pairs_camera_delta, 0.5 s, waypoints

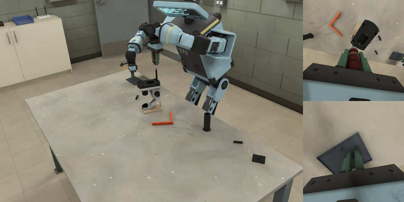R -160 -196 2407, 6 88 47, -28 -44 85, 11. L 26 -253 1765, 6 87 48, -55 -38 75, 31. Base. Camera 983, -6 -88 -48

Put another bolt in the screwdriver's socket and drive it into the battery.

R: position x=+0 y=+0 z=+0 grip=-8 | L: position x=+0 y=-1 z=+0 grip=-10 | base forward=+0 left=+0 turn_left=+0.0
